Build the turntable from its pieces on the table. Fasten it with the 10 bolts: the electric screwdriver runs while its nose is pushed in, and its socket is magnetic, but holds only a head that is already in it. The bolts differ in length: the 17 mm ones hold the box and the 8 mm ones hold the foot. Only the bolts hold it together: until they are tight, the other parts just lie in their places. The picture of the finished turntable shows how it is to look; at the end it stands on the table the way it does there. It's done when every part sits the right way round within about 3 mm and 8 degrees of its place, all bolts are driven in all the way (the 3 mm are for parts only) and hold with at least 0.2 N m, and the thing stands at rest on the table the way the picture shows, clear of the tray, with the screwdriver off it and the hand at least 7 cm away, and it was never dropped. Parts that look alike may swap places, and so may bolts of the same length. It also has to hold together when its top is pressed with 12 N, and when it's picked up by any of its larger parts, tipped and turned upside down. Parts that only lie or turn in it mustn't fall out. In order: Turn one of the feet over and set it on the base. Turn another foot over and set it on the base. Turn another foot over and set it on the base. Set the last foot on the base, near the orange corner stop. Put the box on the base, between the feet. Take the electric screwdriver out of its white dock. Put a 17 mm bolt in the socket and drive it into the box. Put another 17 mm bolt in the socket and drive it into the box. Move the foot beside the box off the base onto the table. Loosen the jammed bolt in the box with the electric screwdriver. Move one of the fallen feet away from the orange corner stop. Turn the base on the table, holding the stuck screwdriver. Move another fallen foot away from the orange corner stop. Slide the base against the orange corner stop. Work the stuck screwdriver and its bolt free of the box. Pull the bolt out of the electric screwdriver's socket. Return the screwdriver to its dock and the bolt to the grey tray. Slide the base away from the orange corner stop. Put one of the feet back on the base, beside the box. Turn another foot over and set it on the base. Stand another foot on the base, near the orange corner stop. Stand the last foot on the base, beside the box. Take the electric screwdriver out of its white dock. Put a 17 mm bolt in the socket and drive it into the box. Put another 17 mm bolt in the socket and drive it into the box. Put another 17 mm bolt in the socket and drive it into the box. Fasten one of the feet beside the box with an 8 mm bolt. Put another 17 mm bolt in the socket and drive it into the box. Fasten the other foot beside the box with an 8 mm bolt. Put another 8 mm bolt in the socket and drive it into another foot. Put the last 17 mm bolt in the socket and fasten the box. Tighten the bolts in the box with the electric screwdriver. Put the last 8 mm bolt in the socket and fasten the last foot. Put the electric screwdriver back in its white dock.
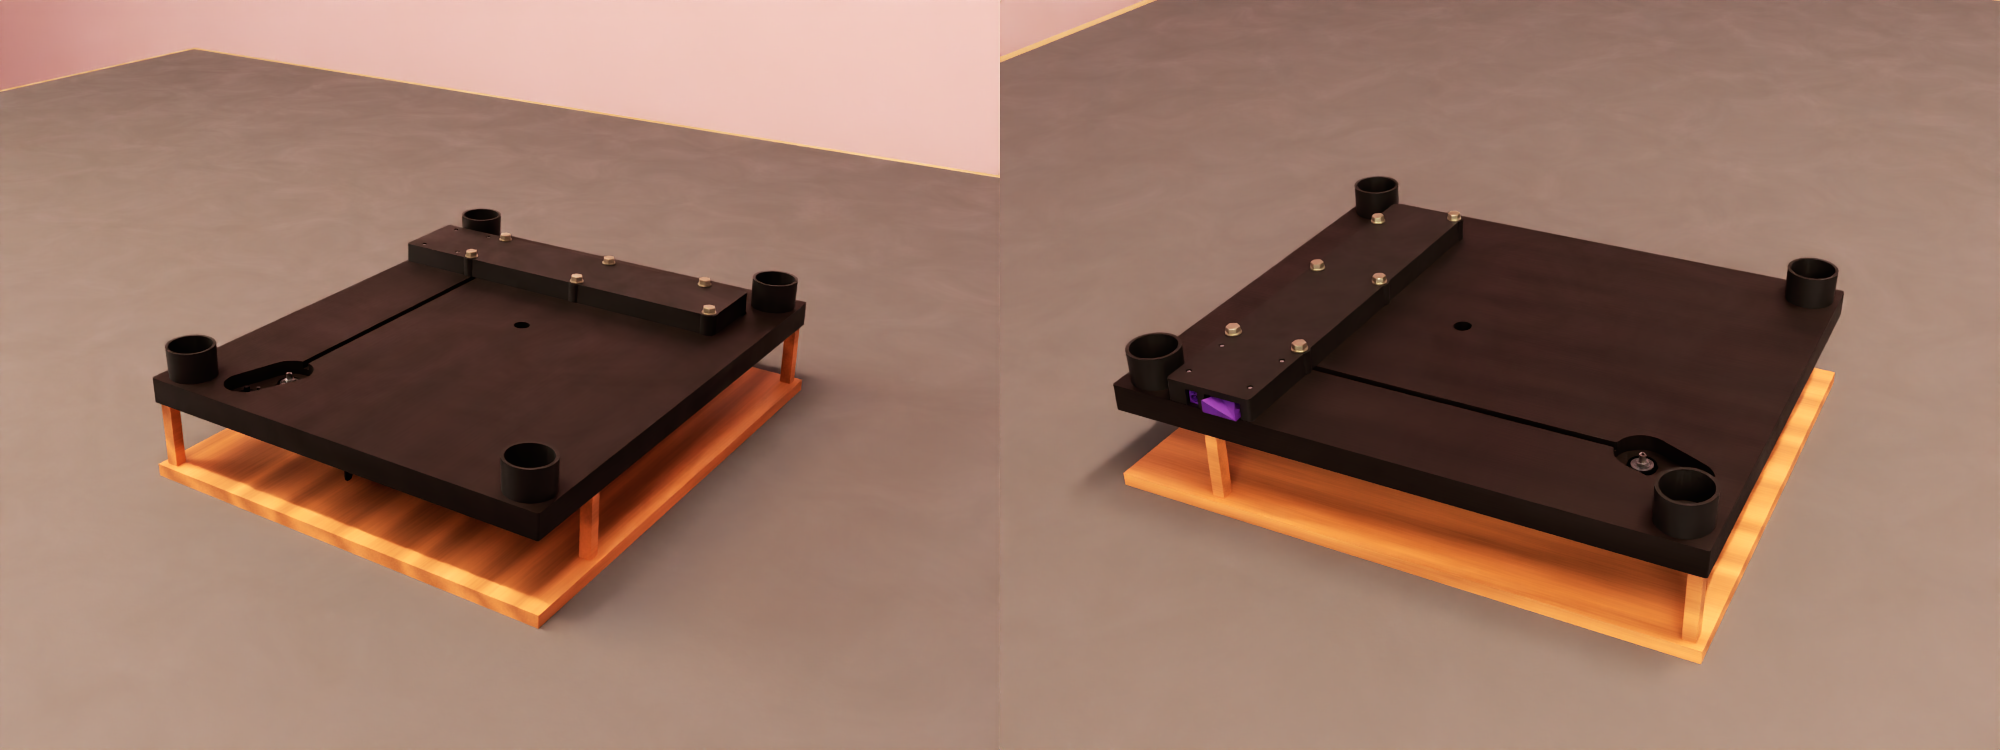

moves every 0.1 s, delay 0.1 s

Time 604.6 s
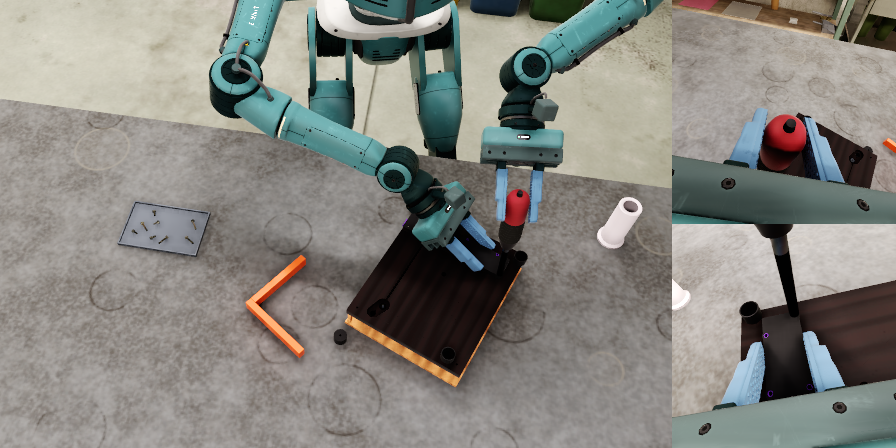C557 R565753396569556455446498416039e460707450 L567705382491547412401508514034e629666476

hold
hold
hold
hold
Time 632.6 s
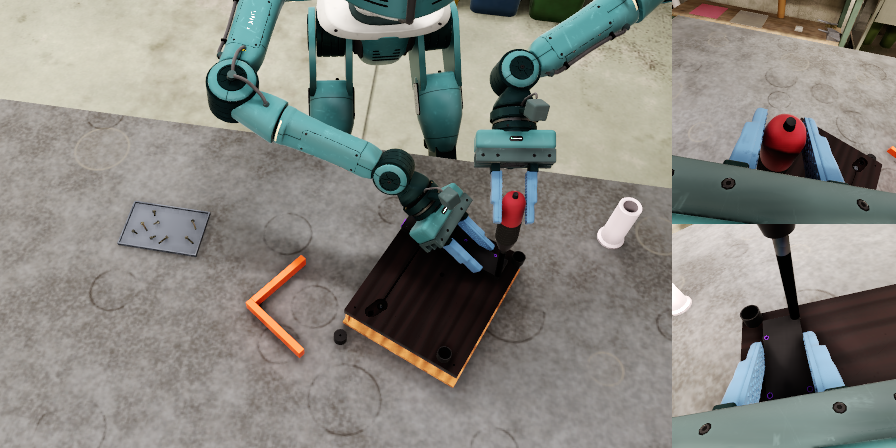C557 R565753396571552453445498416039e458711451 L566705381495544410401510510034e627667474

hold
hold
hold
hold
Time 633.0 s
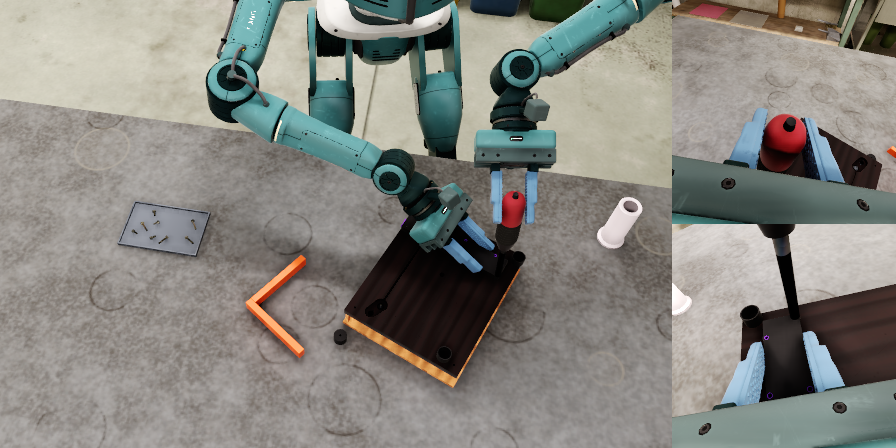C557 R565753396571552453445498416039e458711451 L566705381495544410401510510034e627667474

hold
hold
hold
hold
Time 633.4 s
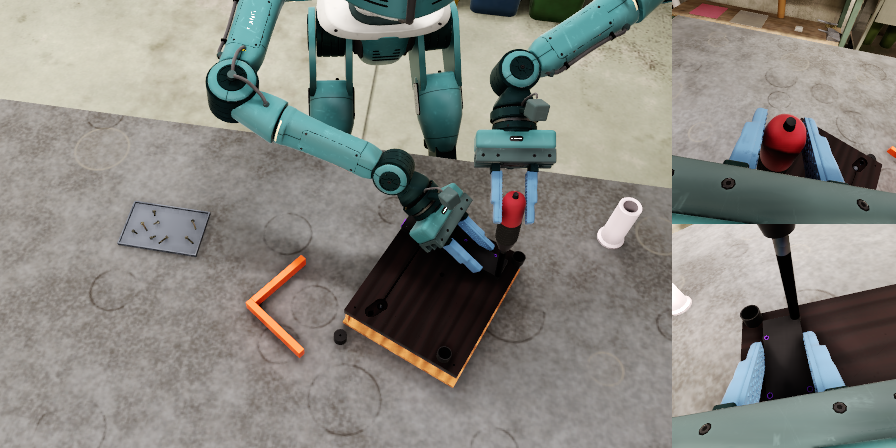C557 R565753396571552453445498416039e458711451 L566705381495544410401510510034e627667474

hold
hold
hold
hold
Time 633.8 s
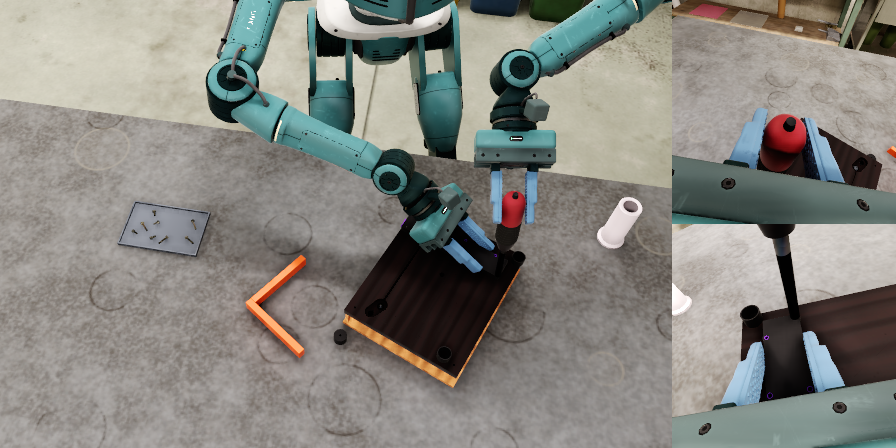C557 R565753396571552453445498416039e458710451 L566705381495544410401510510034e627667474

hold
hold
hold
hold
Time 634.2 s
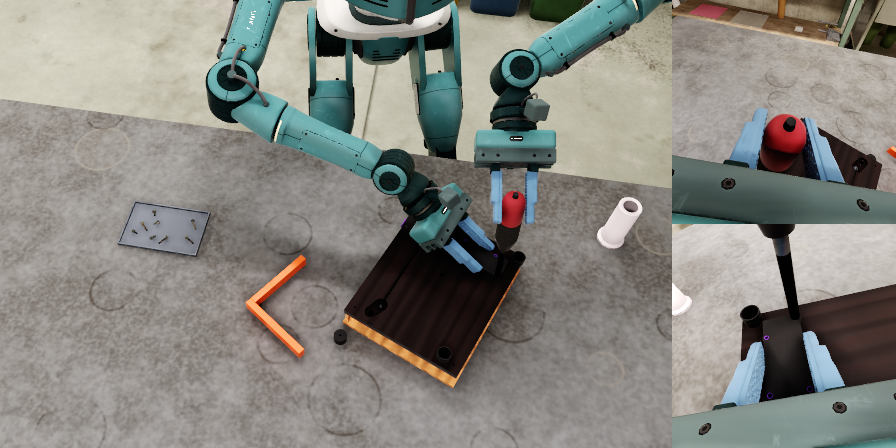C557 R565753396571552453445498416039e458711451 L566705381495544410401510510034e627667474

hold
hold
hold
hold
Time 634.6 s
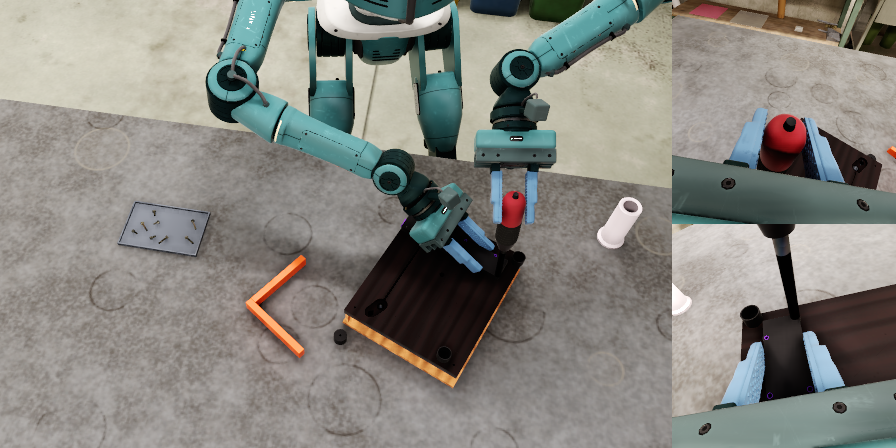C557 R565753396571552453445498416039e458711451 L566705381495544410401510510034e627667474

hold
hold
hold
hold
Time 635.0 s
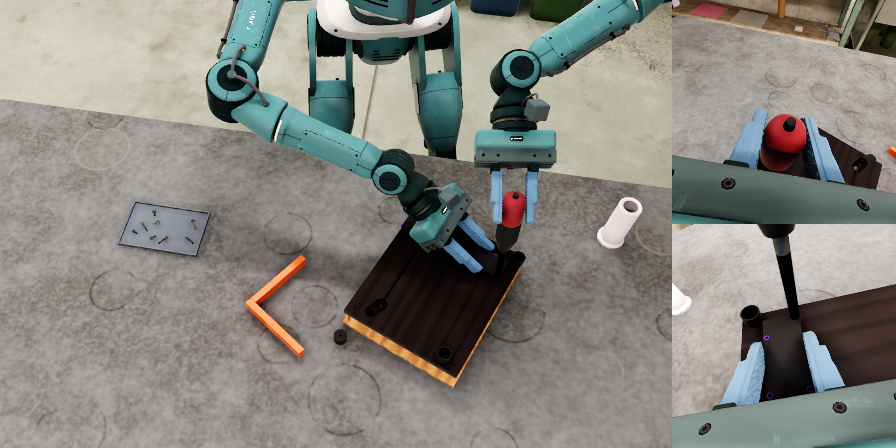C557 R565753396571552453445498416039e458711451 L566705381495544410401510510034e627667474

hold
hold
hold
hold
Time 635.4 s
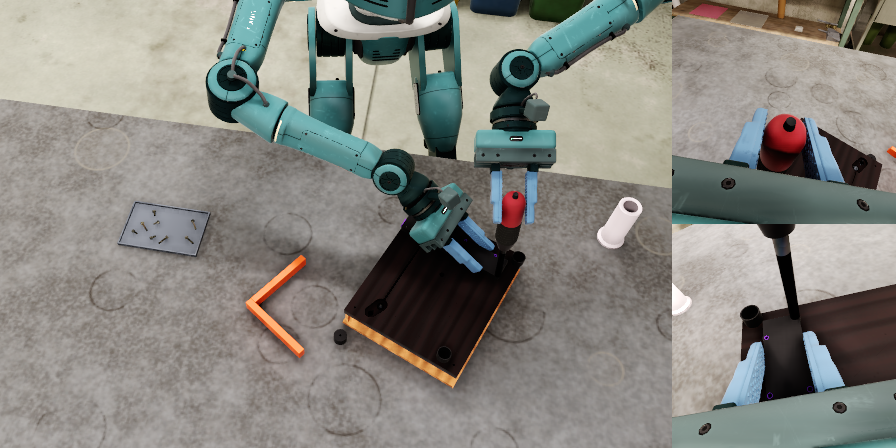C557 R565753396571552453445498416039e458711451 L566705381495544410401510510034e627667474

hold
hold
hold
hold
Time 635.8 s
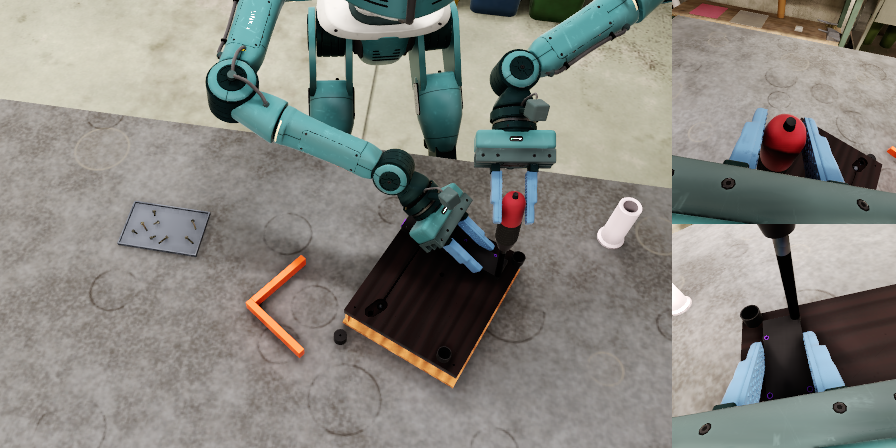C557 R565753396571552453445498416039e458711451 L566705381495544410401510510034e627667474

hold
hold
hold
hold
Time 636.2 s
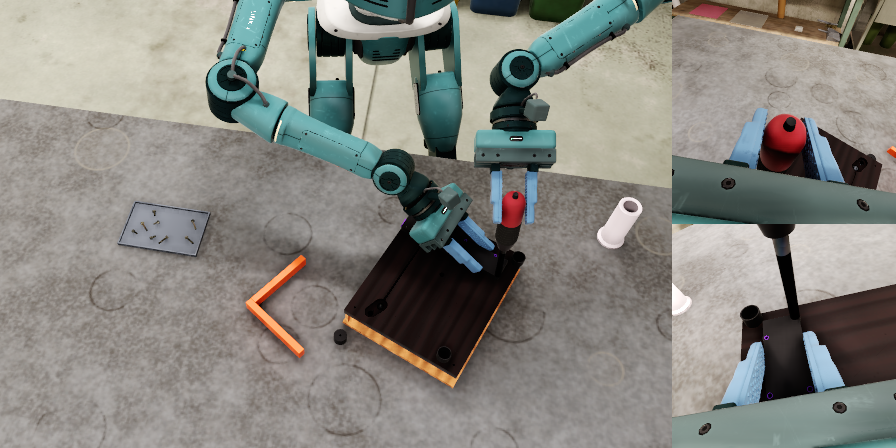C557 R565753396571552453445498416039e458711451 L566705381495544410401510510034e627667474

hold
hold
hold
hold
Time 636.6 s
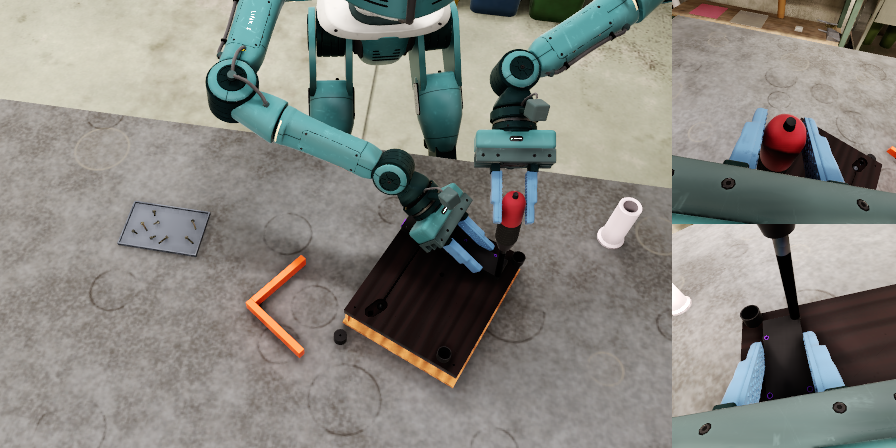C557 R565753396571552453445498416039e458711451 L566705381495544410401510510034e627667474

hold
hold
hold
hold
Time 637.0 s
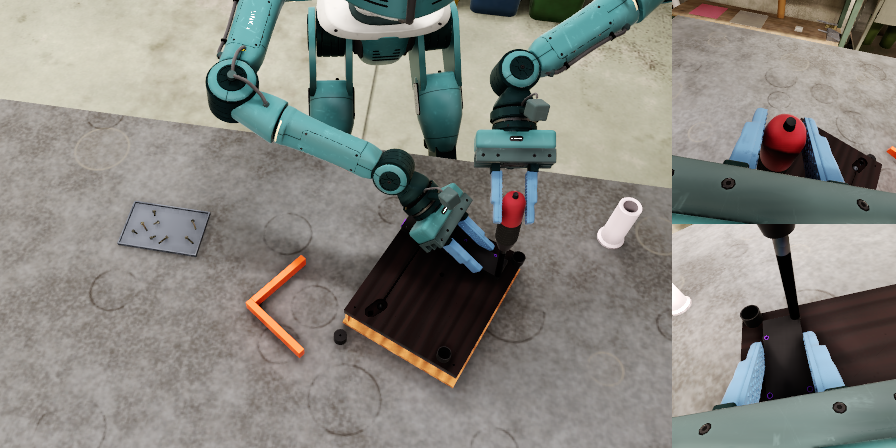C557 R565753396571552453445498416039e458711451 L566705381495544410401510510034e627667474

hold
hold
hold
hold
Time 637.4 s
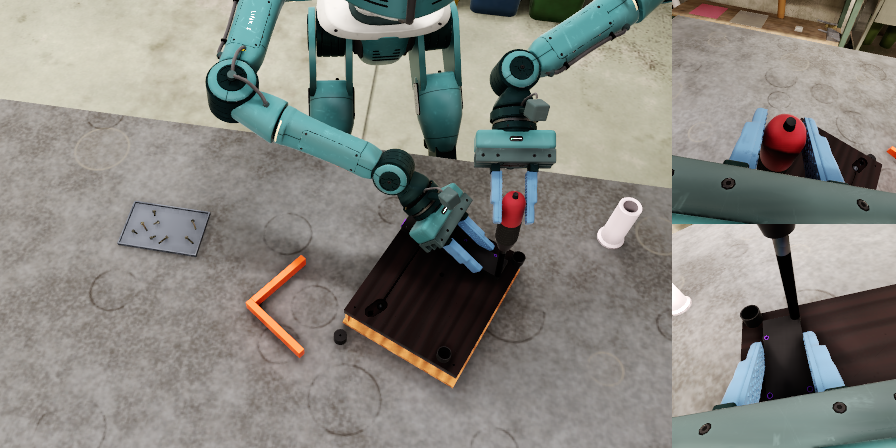C557 R565753396571552453445498416039e458711451 L566705381495544410401510510034e627667474

hold
hold
hold
hold
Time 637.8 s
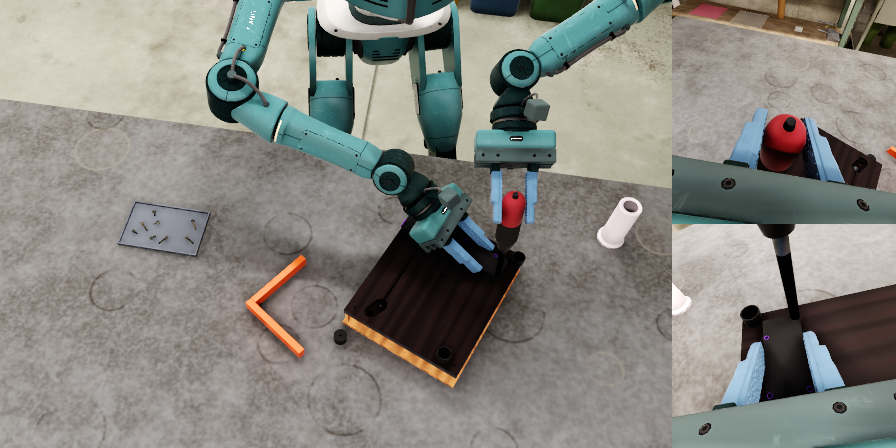C557 R565753396571552453445498416039e458711451 L566705381495544410401510511034e627667474

hold
hold
hold
hold
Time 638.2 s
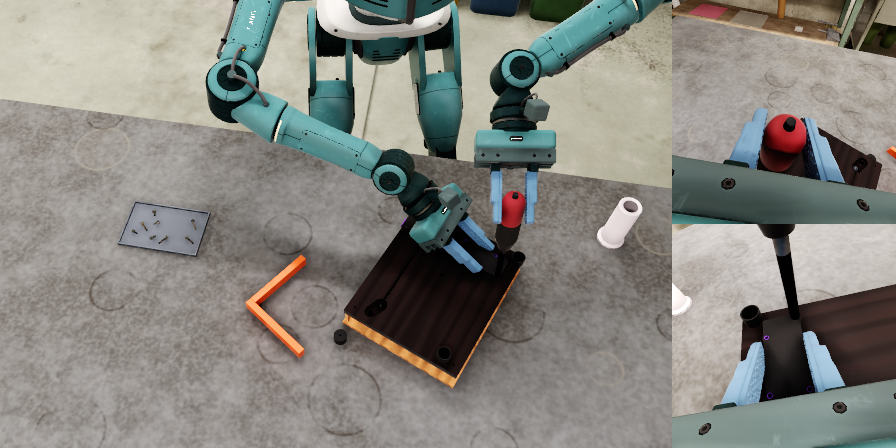C557 R565753396571552453445498416039e458711451 L566705381495544410401510510034e627667474

hold
hold
hold
hold
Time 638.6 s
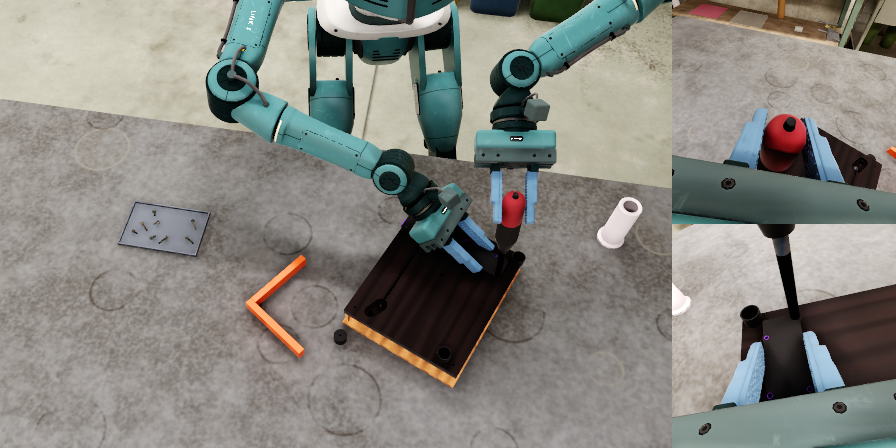C557 R565753396571552452445498416039e458711451 L566705381495544410401510510034e627667474

hold
hold
hold
hold
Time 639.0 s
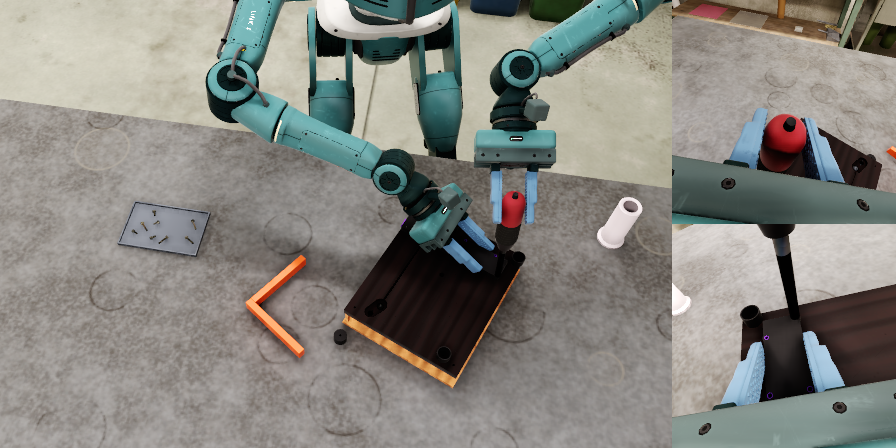C557 R565753396571552452445498416039e458711451 L566705381495544410401510510034e627667474

hold
hold
hold
hold
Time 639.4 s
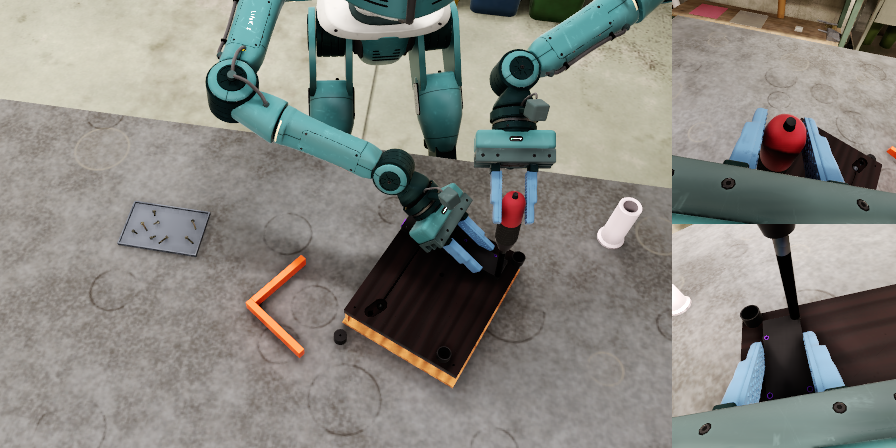C557 R565753396571552452445498416039e458711451 L566705381495544410401510510034e627667474

hold
hold
hold
hold
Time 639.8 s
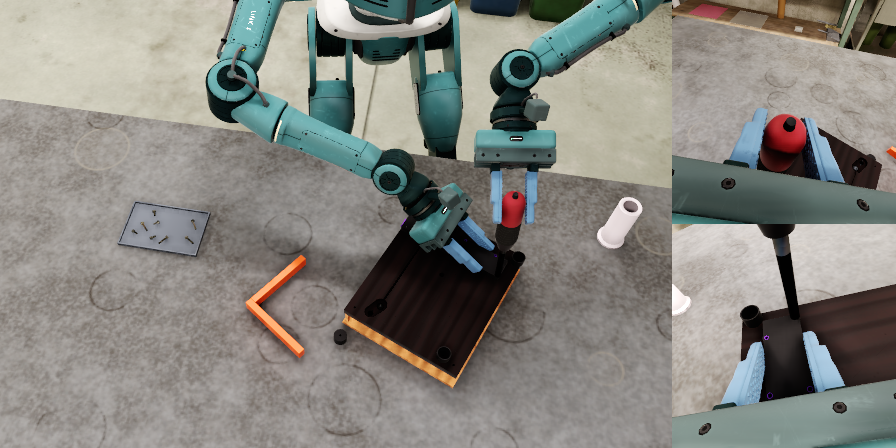C557 R565753396571552452445498416039e458711451 L566705381495544410401509510034e627667474

hold
L500502500
L501501501
L502501501
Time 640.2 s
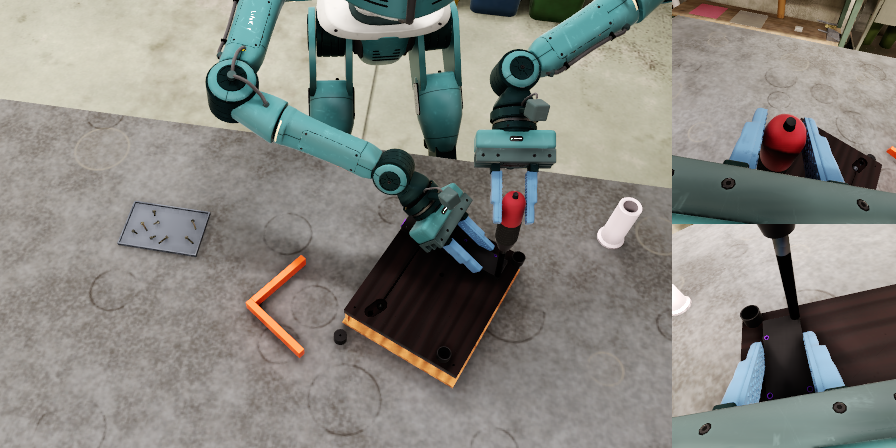C557 R565753396571552452445498416039e458711451 L566705381495544410401509511034e628668474

L501502500500500498514
L501502500500500498510
hold
L501501500
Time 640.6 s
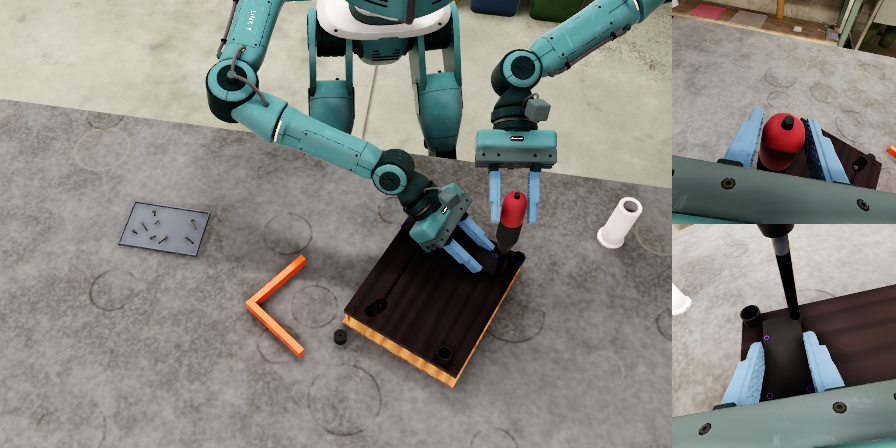C557 R565753396571552453445498416039e458711451 L566705381494544410401510511044e628668474

hold
hold
hold
hold
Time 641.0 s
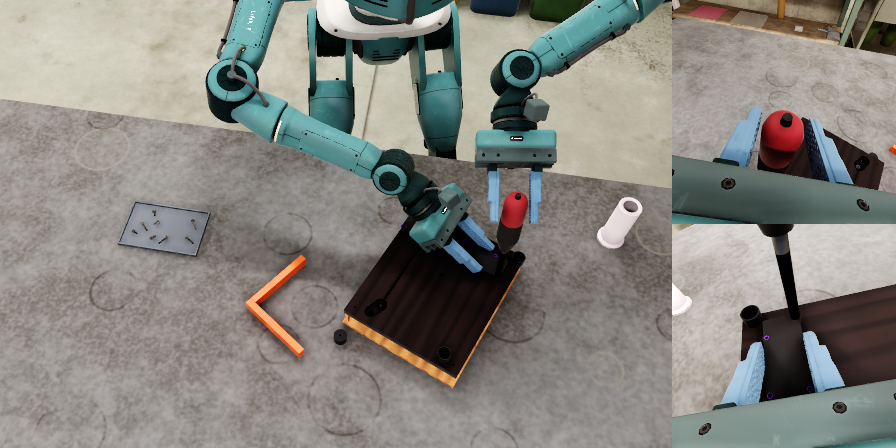C557 R565753396571552453445498416039e458711451 L566705381495544410401511511044e628667474

hold
hold
hold
hold
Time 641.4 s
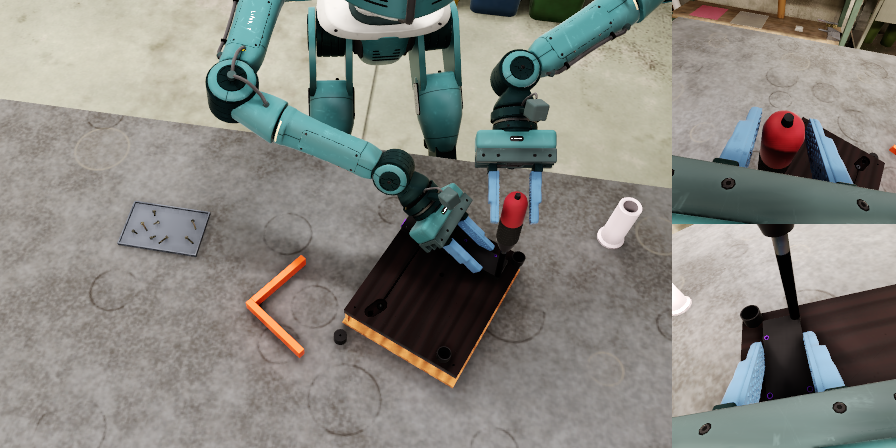C557 R565753396571552453445498416039e458711451 L566705381495544410401511511044e628667474

hold
hold
hold
hold
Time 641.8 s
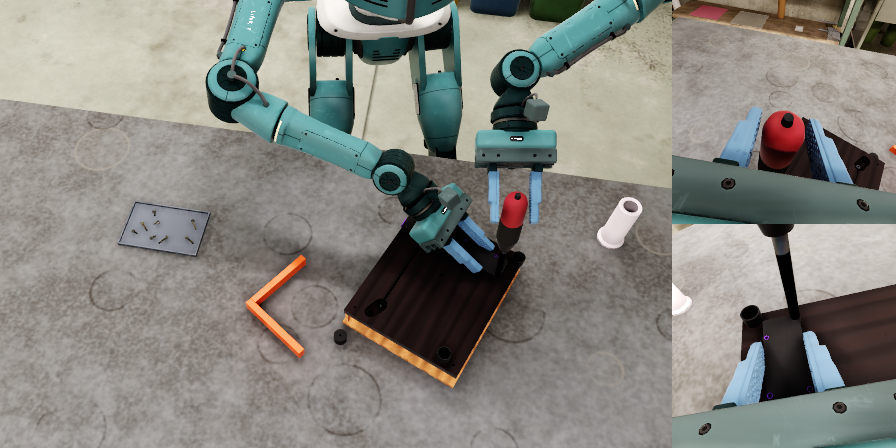C557 R565753396571552453445498416039e458711451 L566705381495544410401511511044e628667474

hold
hold
hold
hold
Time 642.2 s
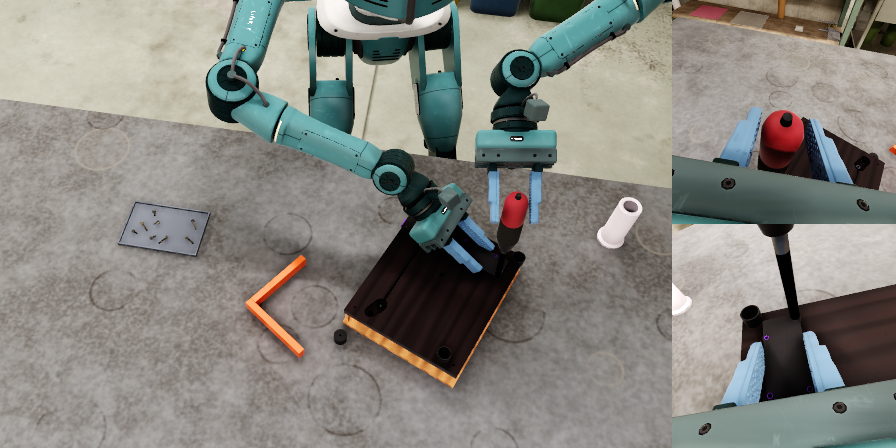C557 R565753396571552453445498416039e458711451 L566705381495544410401511511044e628667474

hold
hold
R500502500 L499500500
R496502503 L496500502
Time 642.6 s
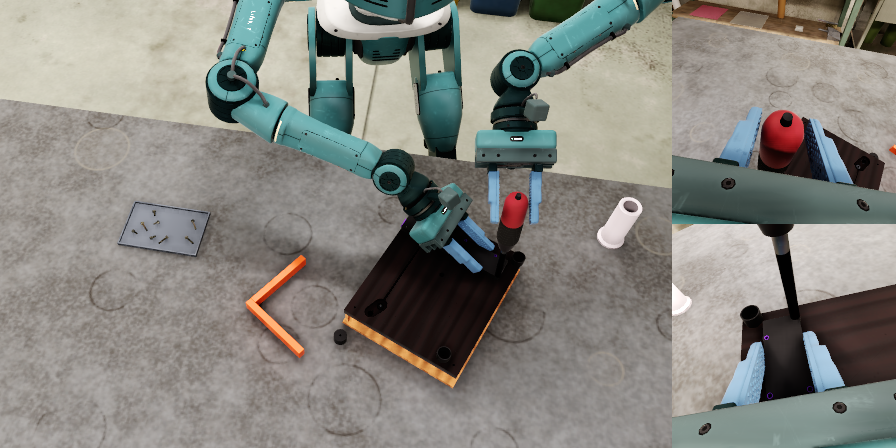C557 R565753396571552453445498416039e458711451 L566705381495544410401511511044e627667474

R491502506 L491500505
R487502509 L488500507
R485502509 L487500507
R484502508501501501500 L487500507
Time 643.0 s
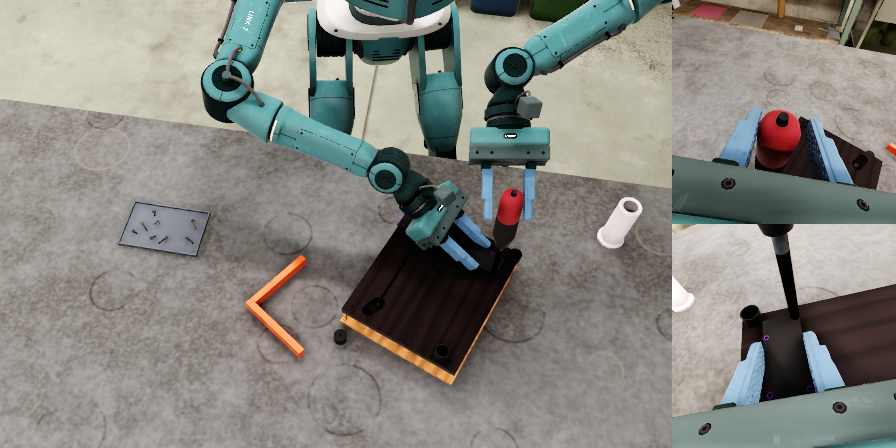C557 R562753398572552453446498416039e454711452 L563705383495544410401511511044e625667473

R486502508 L488500507
R486502508 L488501507e492495498
R486502509 L488501508
R485502509 L488501508
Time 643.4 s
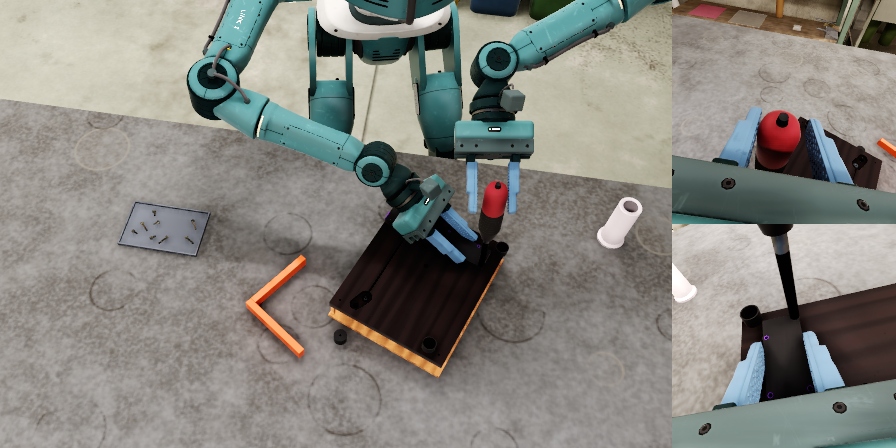C557 R557753401572551453446498416039e448712454 L558705386495544410401511511044e622666472

R485502508 L489500507
R485502508 L488500507
R485502507e487497505 L487499507
R485502507 L487499508
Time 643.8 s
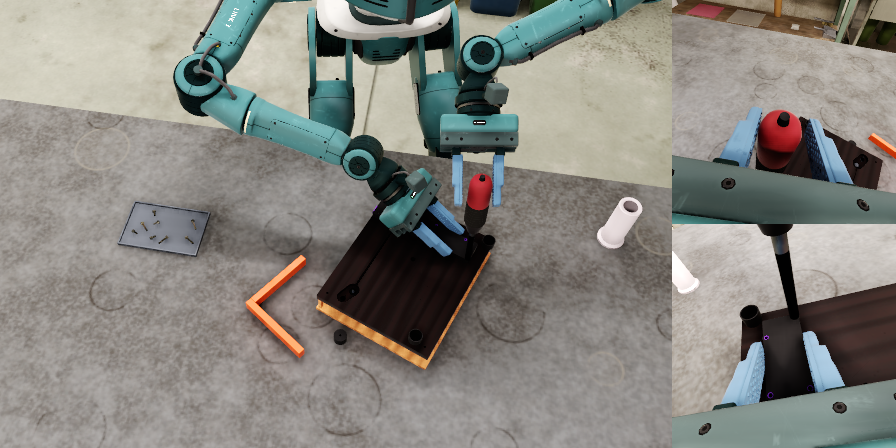C557 R551753404572551453446498416039e443712457 L553706390495544410401511511044e619665471

R485502508 L488499508
R486502508 L488499508
R487502507 L489500508
R488502507 L490500507
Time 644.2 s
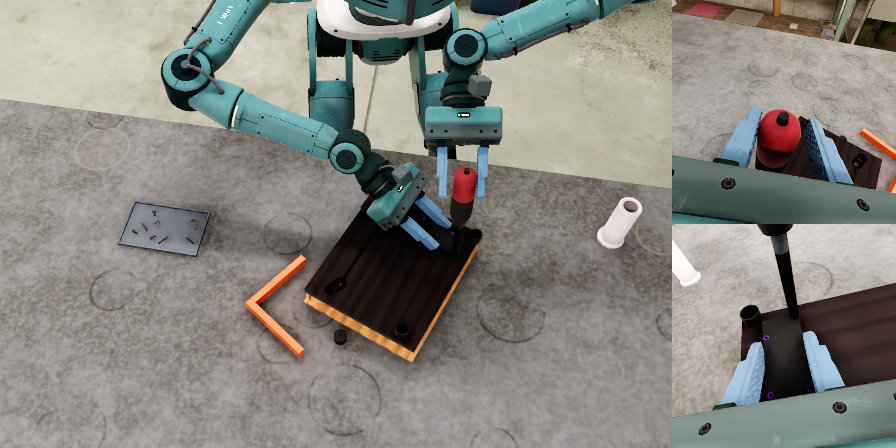C557 R546753407572551453446498416039e437712459 L547705393495544410401511511044e616664470

R489502506 L491500505
R491502505 L493500503
R493502504 L495500502
R494502504 L496500502e495496500
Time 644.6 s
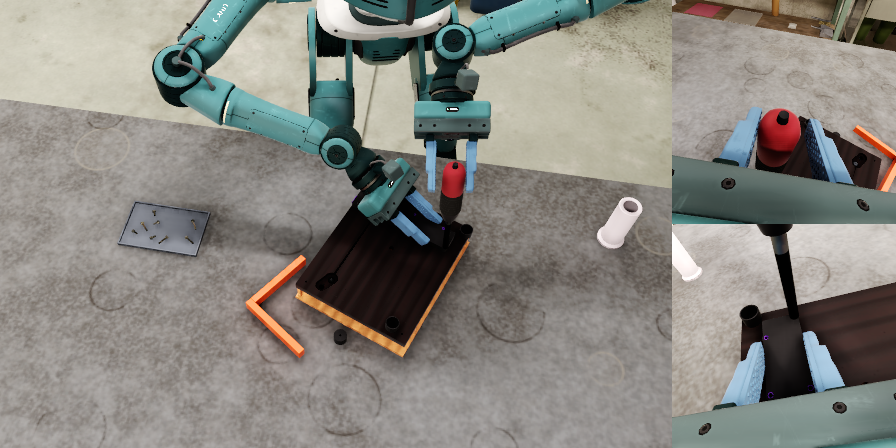C557 R543753410572552453446498416039e435712461 L544705395495544410401511511044e614664469

R494502504 L495500502
R493502504 L495500503
R493502503 L495500502
hold
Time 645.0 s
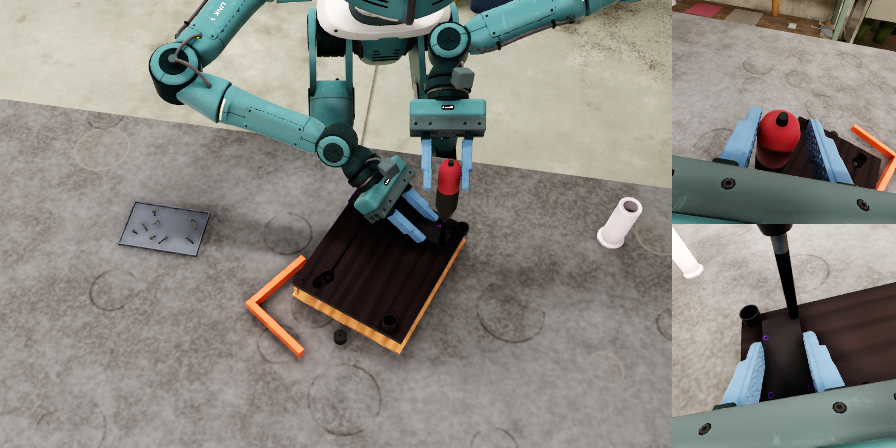C557 R542753411572552454447498415039e433711462 L543705396495544410401511511045e612663469

hold
hold
hold
hold
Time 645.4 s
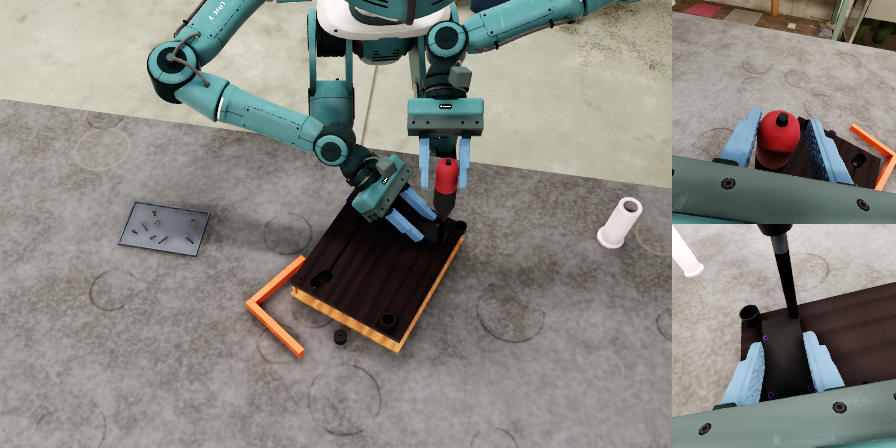C557 R541753411572552454447498415039e433711462 L542705396495544410401511511045e612663469

hold
hold
hold
hold
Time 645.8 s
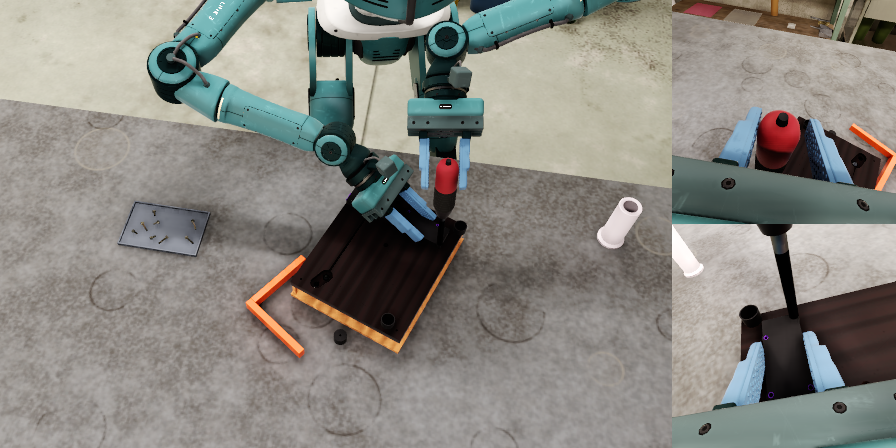C557 R541753411572552453446498416039e433711462 L542705396495544410401511511044e612663469

hold
hold
hold
hold
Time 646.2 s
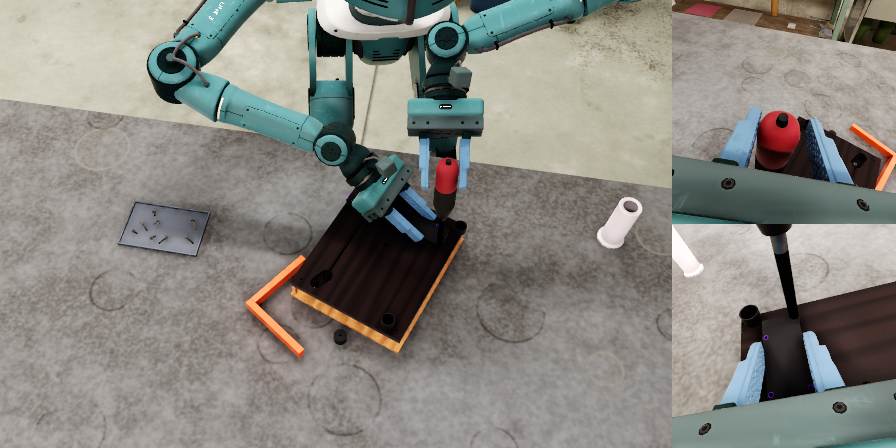C557 R541753411572552453446498416039e433711462 L542705396495544410401511511044e612663469

hold
hold
hold
hold
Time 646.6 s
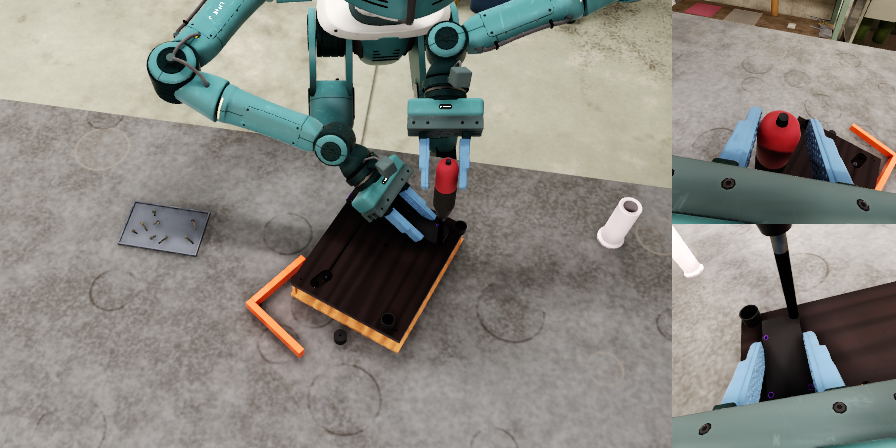C557 R541753411572552453446499416039e433711462 L542705396495544410401511511044e612663469

hold
hold
hold
hold
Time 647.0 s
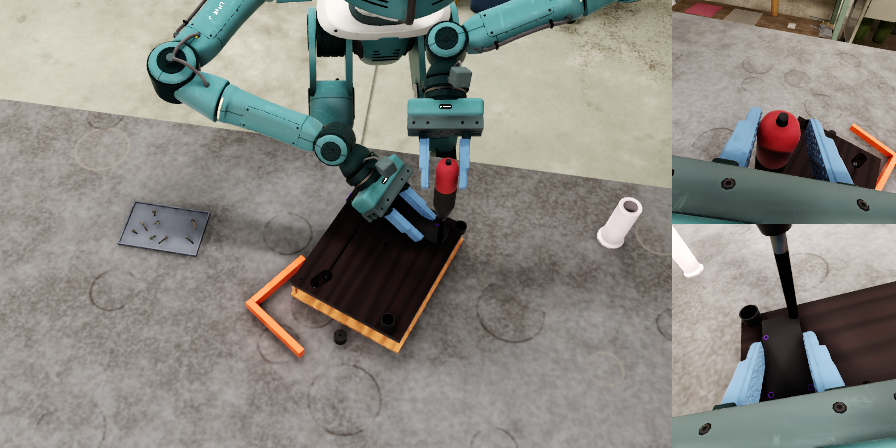C557 R541753411572552453446499416039e433711462 L542705396495544410401511511045e612663469

hold
hold
hold
hold
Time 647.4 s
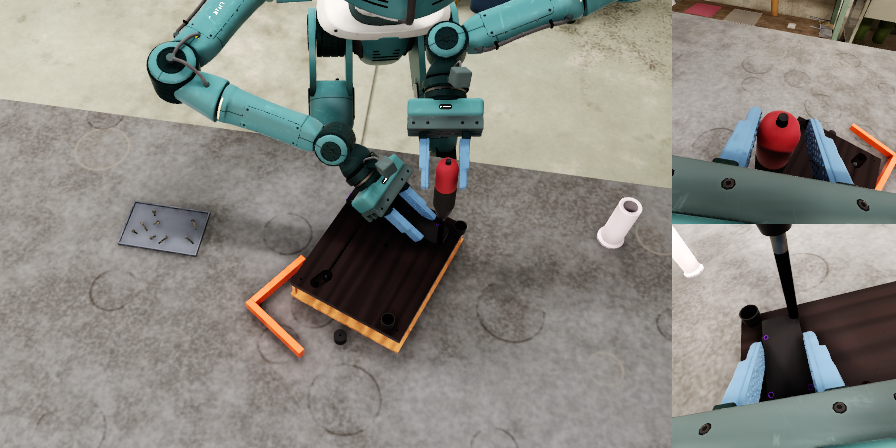C557 R541753411572552453446499416039e433711462 L542705396495544410401511511044e612663469

hold
hold
hold
hold
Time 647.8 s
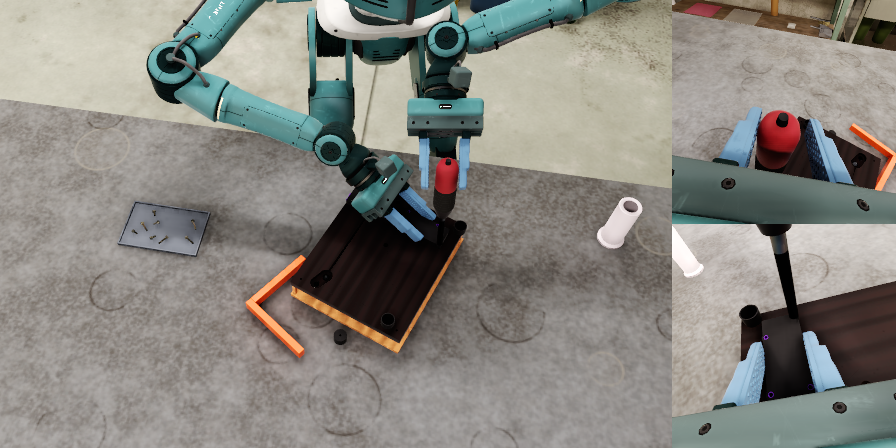C557 R541753411572552453446499416039e433711462 L542705396495544410401511511044e612663469

hold
hold
hold
hold
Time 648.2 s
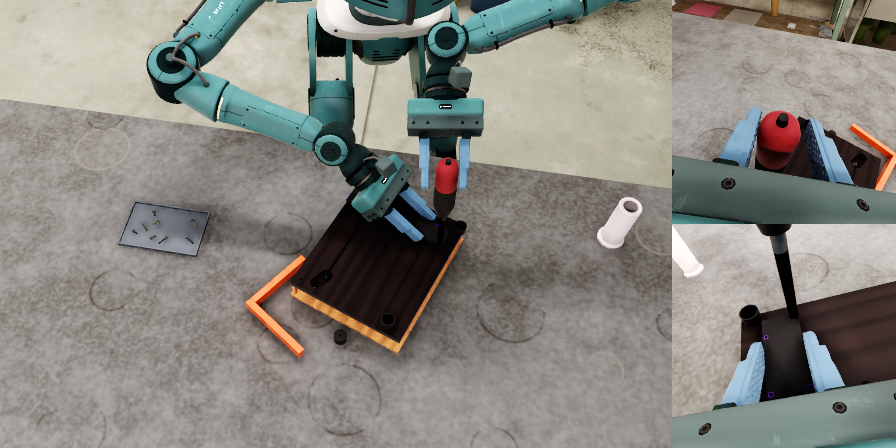C557 R541753411572552453446499416039e433711462 L542705396495544410401511511044e612663469

hold
hold
hold
hold
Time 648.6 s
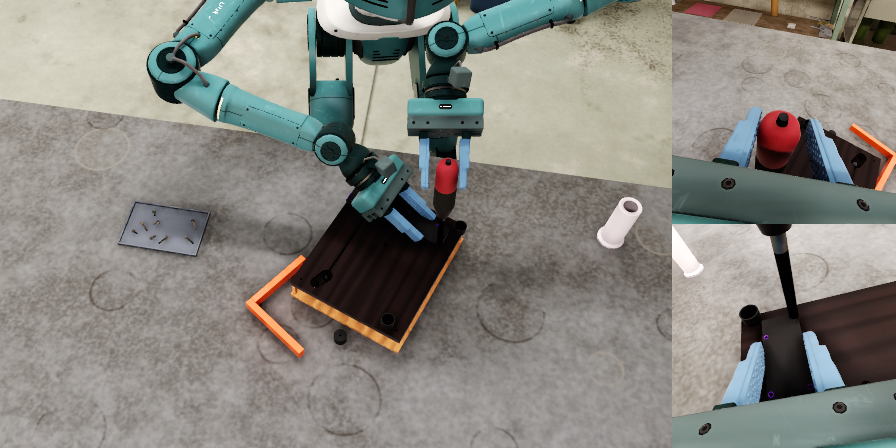C557 R541753411572552453446499416038e433711462 L542705396495544410401511511044e612663469

hold
hold
hold
hold
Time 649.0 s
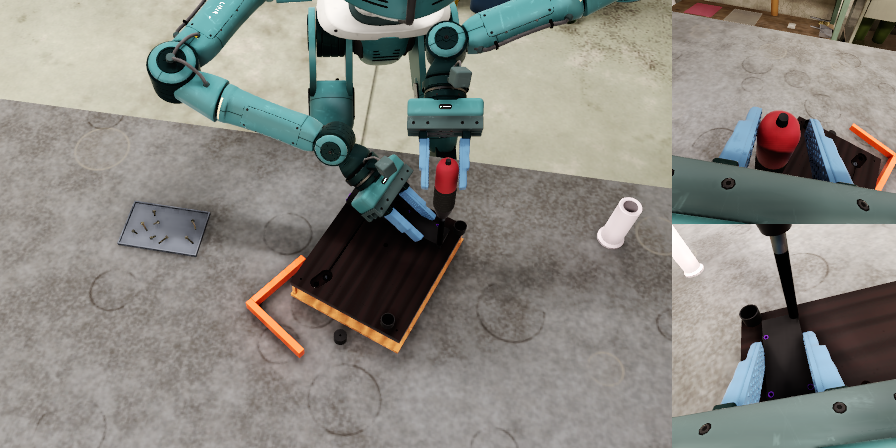C557 R541753411572552454446499416038e433711462 L542705396495544410401511511044e612663469

hold
R498502500
hold
hold
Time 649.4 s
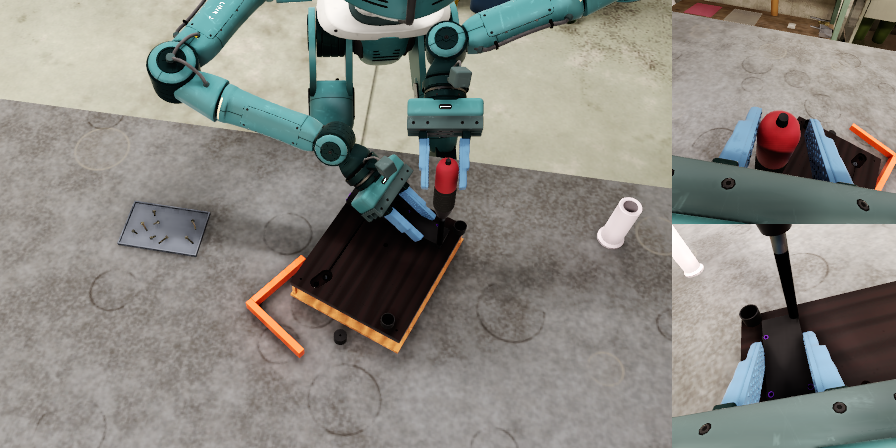C557 R541753411572552454446499416038e433711462 L542705396495544410401511511044e612663469

hold
hold
hold
hold
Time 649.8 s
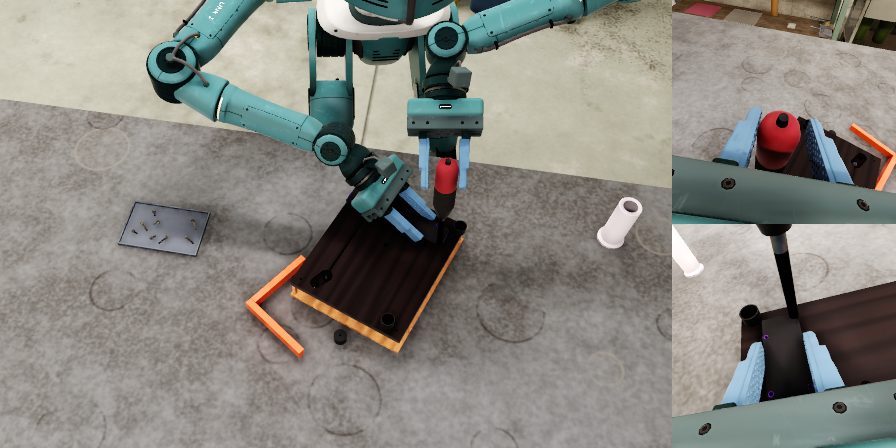C557 R541753411572552454446499416038e433711462 L542705396495544410401511511044e612663469

hold
R497502501 L499500501
R496502502
R495502502
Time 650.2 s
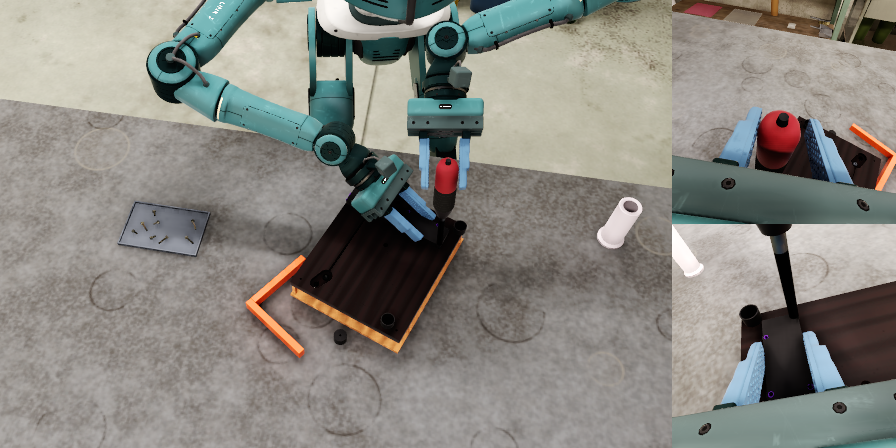C557 R541753411572552454446499416038e432711462 L542705396495544410401511511044e612663469

R494502503 L499500502
R493502503 L499500502
R493502503
R493503502 L499500501
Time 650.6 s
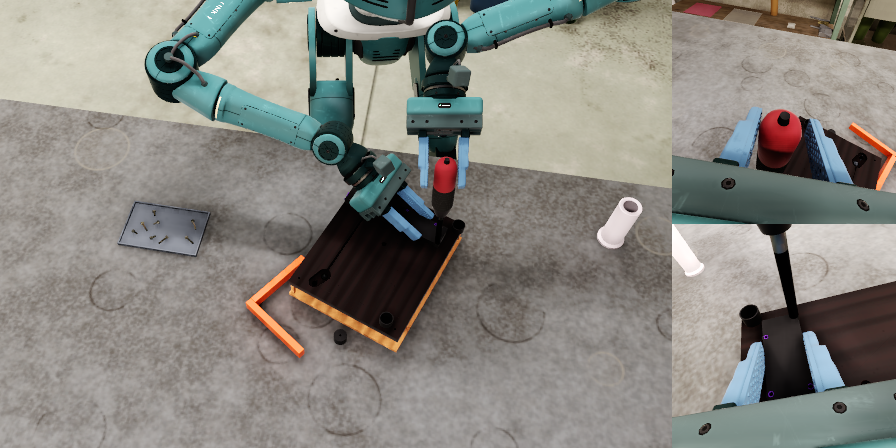C557 R540753412572552454447499416038e431711463 L542705397495544410401511511044e612663469

R493503502 L499500501
R493503502 L499500501
R493502502 L499500501
R494502502
